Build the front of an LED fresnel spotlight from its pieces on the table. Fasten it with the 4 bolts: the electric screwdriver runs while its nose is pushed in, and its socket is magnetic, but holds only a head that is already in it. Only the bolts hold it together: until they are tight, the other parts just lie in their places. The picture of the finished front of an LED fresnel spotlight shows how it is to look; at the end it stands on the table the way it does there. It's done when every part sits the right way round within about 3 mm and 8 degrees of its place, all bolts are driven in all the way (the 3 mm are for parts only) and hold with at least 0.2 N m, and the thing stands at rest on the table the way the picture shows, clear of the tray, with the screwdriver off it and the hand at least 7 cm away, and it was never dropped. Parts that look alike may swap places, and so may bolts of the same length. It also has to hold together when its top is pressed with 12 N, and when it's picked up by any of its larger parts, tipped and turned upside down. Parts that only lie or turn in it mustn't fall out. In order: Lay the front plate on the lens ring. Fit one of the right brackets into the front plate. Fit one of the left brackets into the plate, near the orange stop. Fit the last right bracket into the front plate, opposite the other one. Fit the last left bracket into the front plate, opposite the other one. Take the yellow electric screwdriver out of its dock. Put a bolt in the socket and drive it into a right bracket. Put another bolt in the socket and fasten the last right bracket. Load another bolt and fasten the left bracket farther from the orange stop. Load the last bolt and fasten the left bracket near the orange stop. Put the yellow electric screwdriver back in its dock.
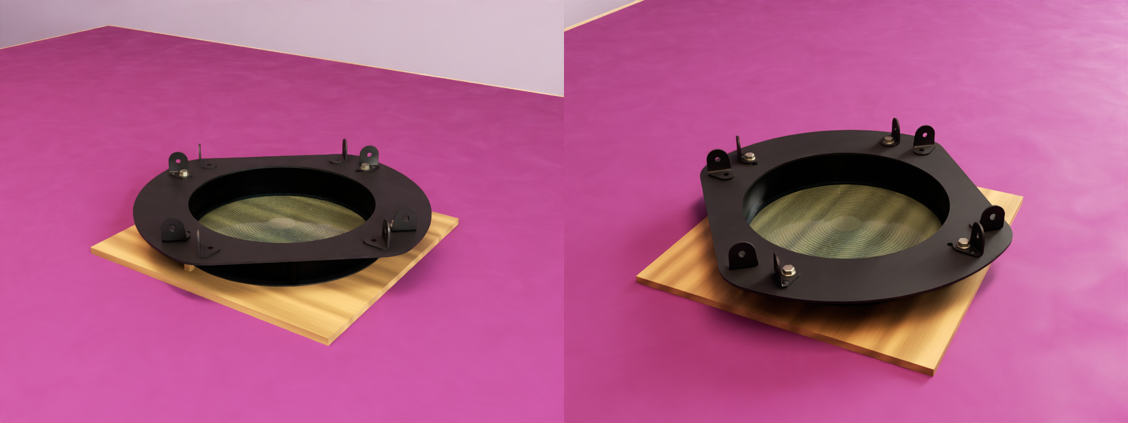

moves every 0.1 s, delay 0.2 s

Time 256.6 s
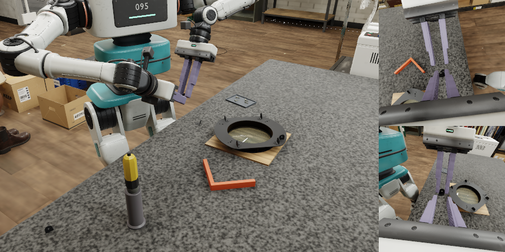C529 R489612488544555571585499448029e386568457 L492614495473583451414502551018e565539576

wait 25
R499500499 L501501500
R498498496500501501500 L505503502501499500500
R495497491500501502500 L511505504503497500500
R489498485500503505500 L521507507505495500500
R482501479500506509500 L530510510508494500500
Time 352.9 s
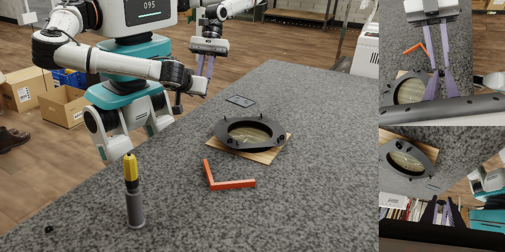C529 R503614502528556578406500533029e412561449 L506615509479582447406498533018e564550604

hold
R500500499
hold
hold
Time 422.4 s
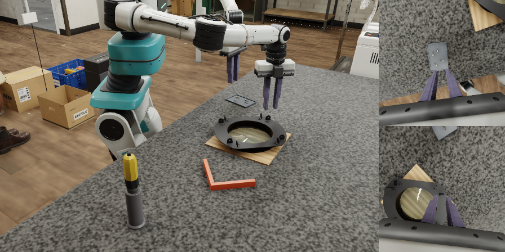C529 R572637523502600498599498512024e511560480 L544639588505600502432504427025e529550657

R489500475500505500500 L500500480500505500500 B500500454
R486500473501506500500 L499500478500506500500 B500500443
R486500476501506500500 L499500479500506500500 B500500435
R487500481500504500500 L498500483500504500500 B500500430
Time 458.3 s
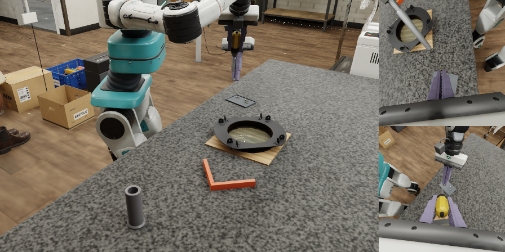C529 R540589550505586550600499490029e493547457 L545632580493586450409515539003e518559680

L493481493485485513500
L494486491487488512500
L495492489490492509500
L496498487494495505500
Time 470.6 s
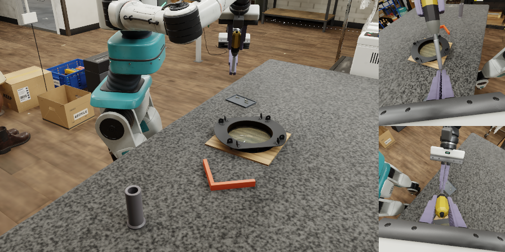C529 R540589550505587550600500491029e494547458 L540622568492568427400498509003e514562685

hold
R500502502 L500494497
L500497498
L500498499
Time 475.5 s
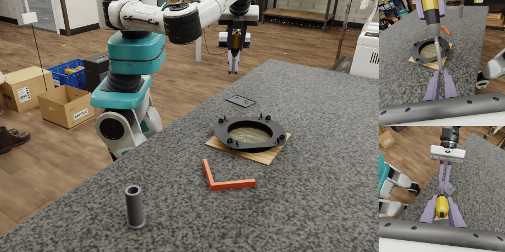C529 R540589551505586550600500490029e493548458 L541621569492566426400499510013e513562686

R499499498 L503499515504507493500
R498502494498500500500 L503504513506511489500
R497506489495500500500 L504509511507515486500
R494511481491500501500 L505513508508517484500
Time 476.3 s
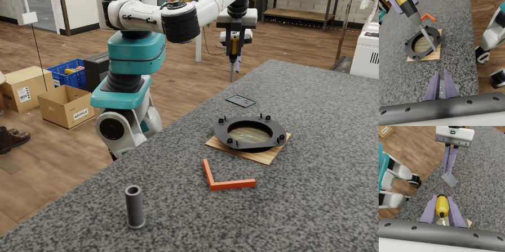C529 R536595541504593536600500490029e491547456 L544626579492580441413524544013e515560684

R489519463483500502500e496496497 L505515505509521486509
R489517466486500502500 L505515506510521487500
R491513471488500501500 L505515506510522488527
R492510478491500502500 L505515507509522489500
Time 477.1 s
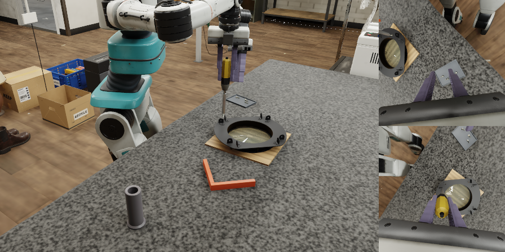C529 R528607517500600501600500491029e488546453 L549639584495595469472528592040e523557672

L507515507510524493500
L506514507510524494500
L505513507510524496500
L504511506509521497500
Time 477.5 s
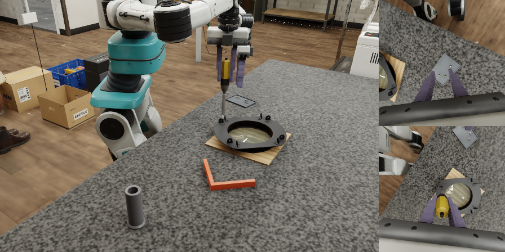C529 R528607517500600501600500491029e488546453 L551645588497599485511515598040e527557664

L504509505508518497500
L503507503506514498500
L502505502504509499500
hold
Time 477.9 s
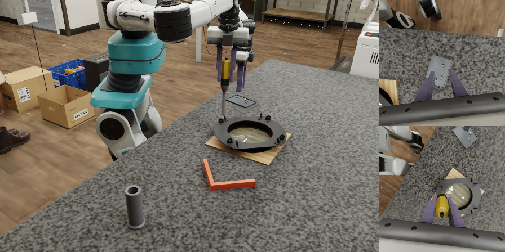C529 R528607517500600501600500491029e488546453 L554650590498600499540502591040e529558657

hold
L500500501500500500500
hold
L500500500
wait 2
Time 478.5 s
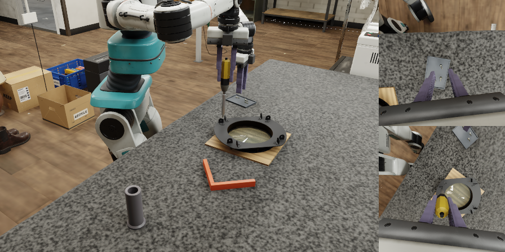C529 R528607517500600501600500491029e488546453 L554651590499600501545499589040e529558656

hold
hold
hold
hold
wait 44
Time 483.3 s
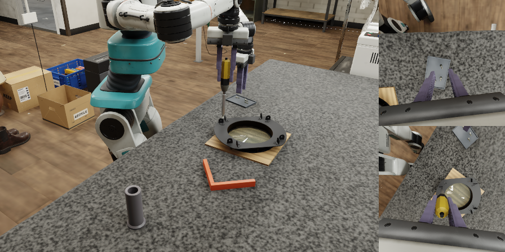C529 R528607517500600501600500491029e488546453 L554651590499600501545499589040e529558656

hold
hold
hold
hold
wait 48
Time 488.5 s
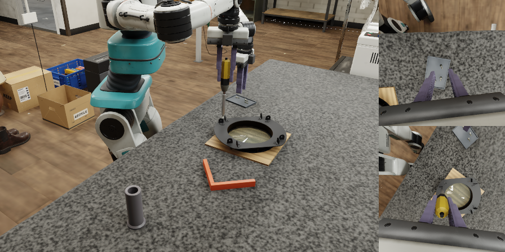C529 R528607517500600501600500491029e488546453 L554651590499600501545499589040e529558656

hold
hold
hold
hold
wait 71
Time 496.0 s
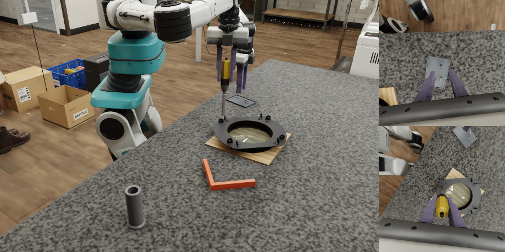C529 R528607517500600501600500491029e488546453 L554651590499600501545499589040e529558656

hold
hold
hold
hold
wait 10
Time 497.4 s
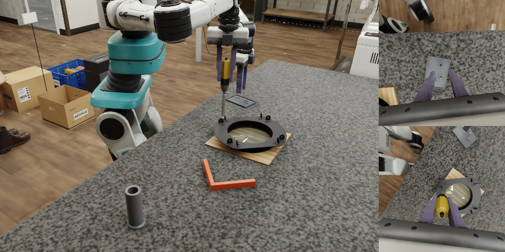C529 R528607517500600501600500491029e488546453 L554651590499600501545499589040e529558656

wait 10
R500500500 L500500500500501500470
R501501500 L500501500500502500500
R501503500 L499503500500504500500
R500505500 L499507501500505500500
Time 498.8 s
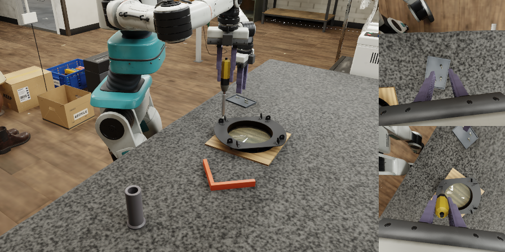C529 R528608517500600501600500491029e488546453 L554651590499600501546499589040e529558656

R500506500 L499509500500505500500
R500507500 L500511499500504500500
R500508501 L500512499500503500500
R500507500 L499512500
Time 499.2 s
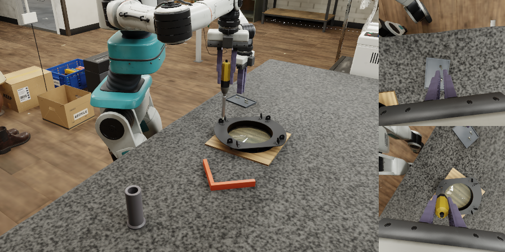C529 R529610517500600501600500491029e488547453 L554654590499600501552499585009e529560656

R500504500 L499511500
R500502500 L500510500
R500501500 L500507500
L501504501
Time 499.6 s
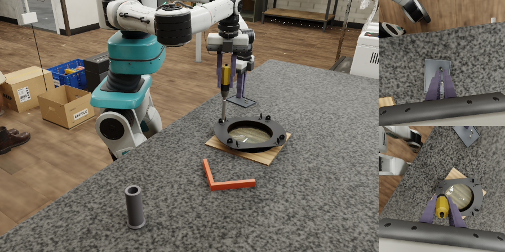C529 R529613517500600501600500491029e488548453 L553659590499600502554499584009e529563655

R500500500 L501502501
hold
hold
L500501500500500500491
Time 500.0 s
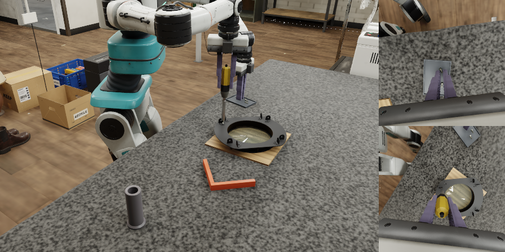C529 R529613517500600501600500491029e488549453 L554660590499600501554499584009e529563655

hold
hold
hold
hold
hold
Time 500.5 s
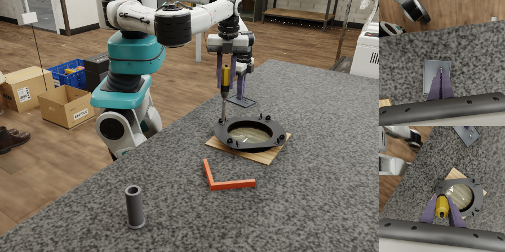C529 R529613517500600501600500491029e488549453 L554660590499600501554499584002e529563655

hold
hold
hold
hold
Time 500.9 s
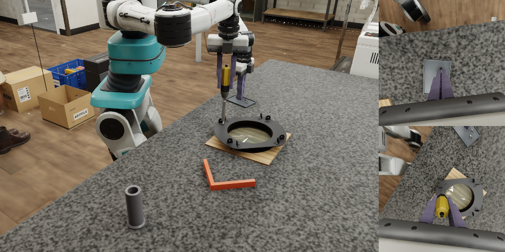C529 R529613517500600501600500491029e488549453 L554660590499600501554499584003e529563655

hold
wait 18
R499500500
R499501500
R500502500
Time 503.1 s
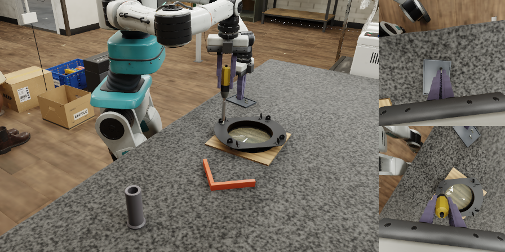C529 R529614517500600501600500491029e488549453 L554660590499600501554499584003e529563655

R501503500
R501503500
R500503500
R500502500
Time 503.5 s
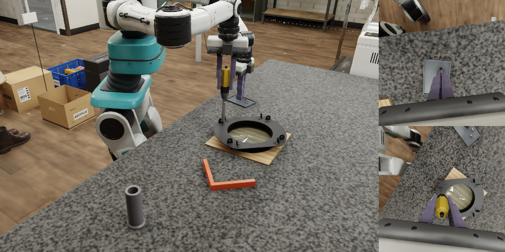C529 R529615517500600501600500491029e488549453 L554660590499600501554499584003e529563655

R500502500
R500503500
hold
R500499500 L500500500
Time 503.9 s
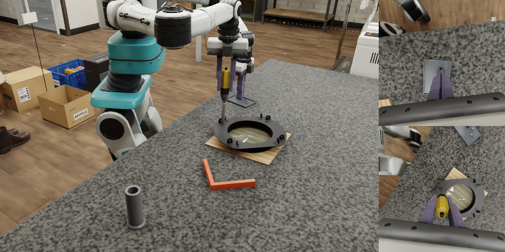C529 R529616517500600501600500491029e488550453 L554660590499600501554499584003e529563655

hold
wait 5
R500501500
R500504500
R500505500
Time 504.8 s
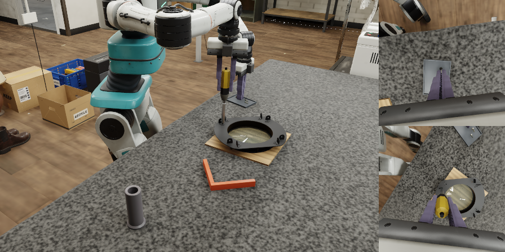C529 R529616517500600501600500491029e488550453 L554660590499600501554499584003e529563655

R500506500
hold
R500505500
R500506500
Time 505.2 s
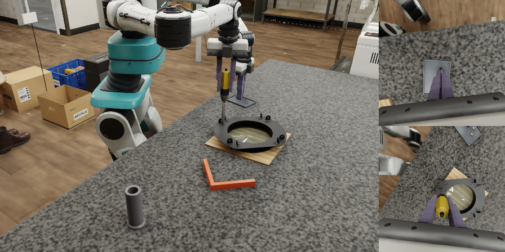C529 R529617517500600500600500491029e488550453 L554660591499600501554499584003e529563655

hold
R500506499
hold
R500507499
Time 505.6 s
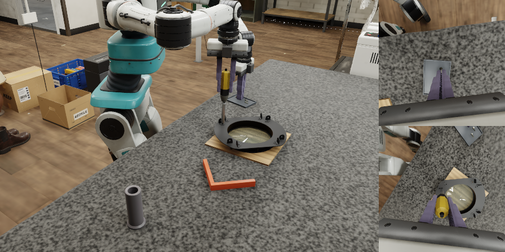C529 R529617517500600500600500491029e488550453 L554660591499600501554499584003e529563655

hold
hold
hold
R500507500
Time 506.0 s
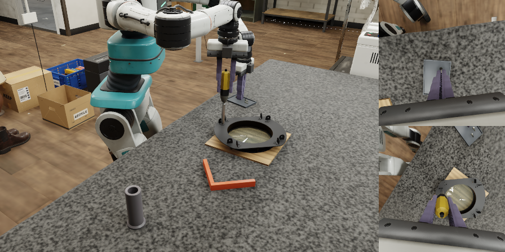C529 R529617517500600501600500491029e488550453 L554660591499600501554499584003e529563655

hold
hold
hold
hold
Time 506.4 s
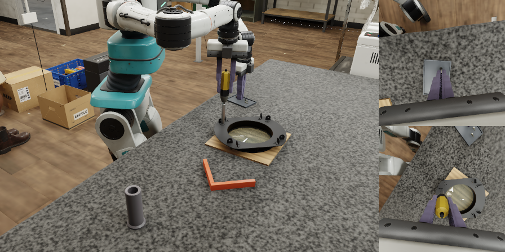C529 R529618517500600500600500491029e488550453 L554660591499600501554499584003e529563655

R500507499
hold
hold
hold
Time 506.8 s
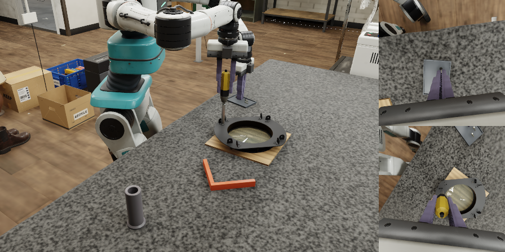C529 R529618517500600501600500491029e488551453 L554660591499600501554499584003e529563655

hold
R500507500
hold
hold
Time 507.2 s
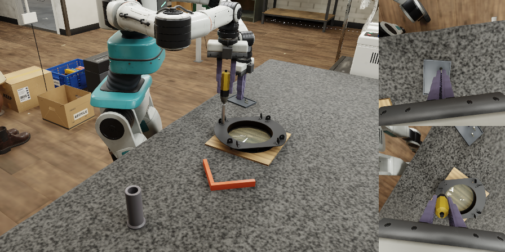C529 R529618517500600501600500491029e488551453 L554660591499600501554499584003e529563655

hold
hold
hold
R500507499
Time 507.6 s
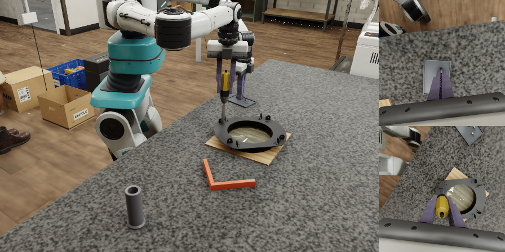C529 R529618517500600500600500491029e488551453 L554660591499600501554499584003e529563655

hold
hold
hold
hold
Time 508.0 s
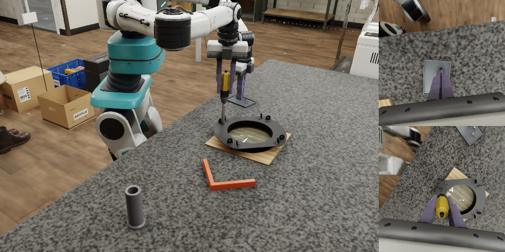C529 R529618517500600501600500491029e488551453 L554660591499600501554499584003e529563655

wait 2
Re498551504
hold
R500506499
R501504499
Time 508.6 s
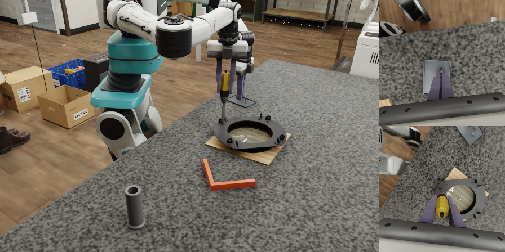C529 R529618517500600500600500491029e488562454 L554660591499600501554499584003e529563654

R501501500
R500496500
R501488500
R501481501500500499500
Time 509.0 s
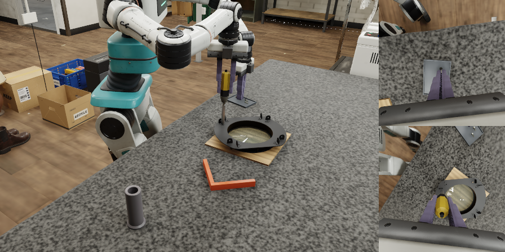C529 R529617517500600500600500491029e488563454 L554660590499600501554499584003e529563654

R501476501
R500477501
R500482501
R499489500
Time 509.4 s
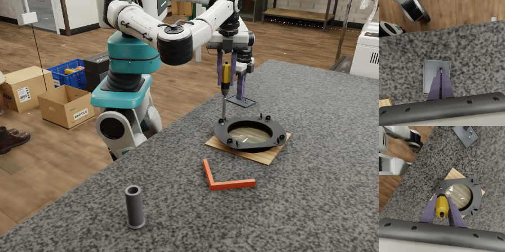C529 R529609517501600501600499491029e489559455 L554660590499600501554499584003e529563654

R499494500
hold
hold
hold
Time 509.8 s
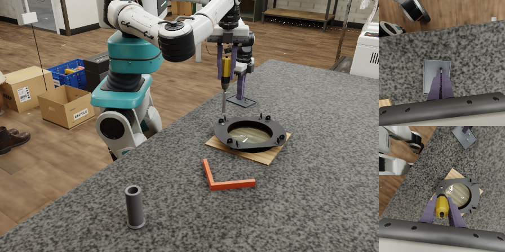C529 R529606517500600500600500491029e490558455 L554660590499600501554499584003e529563654

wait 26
R501499501 L500499500
R502497505502500500500 L500496500
R503495511505500500500 L500491500
R505492518509500499500 L500484500500499500500
R508489525512500498500 L499479499499497500500
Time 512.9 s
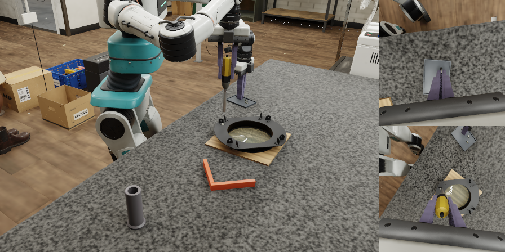C529 R530605519500600504600500491029e490558456 L554659590499600501554499584003e529562655

R510485532515500498500 L498478498498494501500
R510482537517500499500 L498479498496490502500
R512479539517500498500 L497483497494484502500
R512479538517500498500 L496487495492479503500
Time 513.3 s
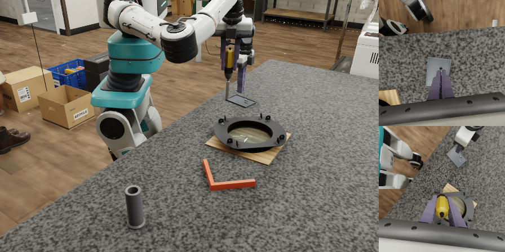C529 R534599532502597525600500491029e492559457 L553649590498600498546503589003e529558658

R511482534515500498500 L496489494491477504500
R510486527512500499500e504502504 L496490495490476504500
R507489518509500499500 L495490495490476505500
R504493510506500499500 L494490495491476507500
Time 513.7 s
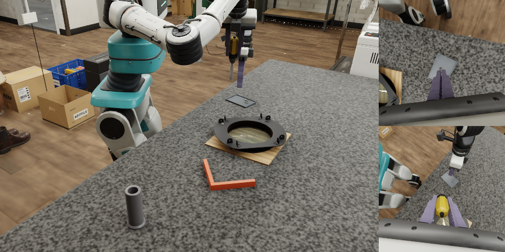C529 R538591547504589546600500491029e495561460 L552644587497599484513516598003e526557666

R502496504 L494490494491477508500
L495489495491477508500
L494488495491477509500
L494488494491477510500
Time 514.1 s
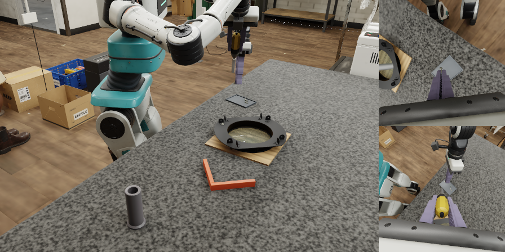C529 R540590549505586550600500491029e495561460 L549639585494595469476529593003e522559673

L495488494491478511500
R500500500 L496488494491478511500
L495489494491478512500
L495490495491479513500
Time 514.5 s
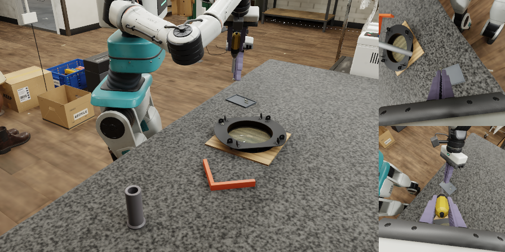C529 R540590549505586550600500491029e495561460 L547634582493589455442533574003e518560679

L495489496491480514500
L495488496491480515500
L495487495492480516500
L494488495492481516500e493500510
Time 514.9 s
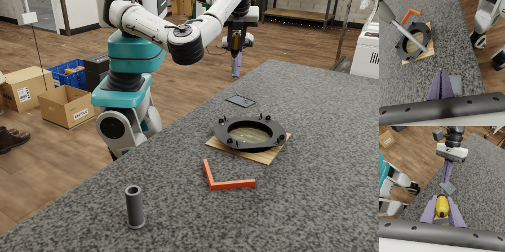C529 R540590549505586550600500491029e495562460 L545629580492580441416526547003e514562685

Re501500500 L494489494492482516500
L495490493492484515500
L495493491494488513500
L495499489495491510500
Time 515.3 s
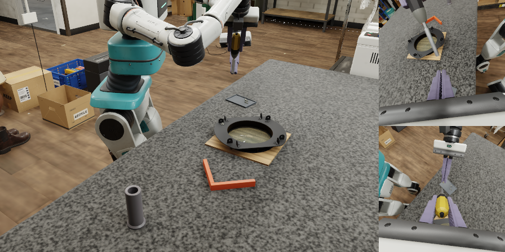C529 R540589549505586550600500491029e495561460 L542624577491571430402508520003e511562689

L497502487497494506500
L497504487
L498503490
L499502494500500500500
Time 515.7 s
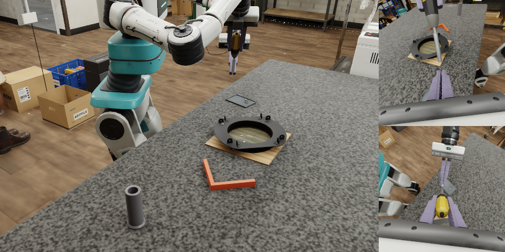C529 R540590549505586550600500491029e495562460 L541624572491567426401498510003e512564687

hold
hold
hold
hold
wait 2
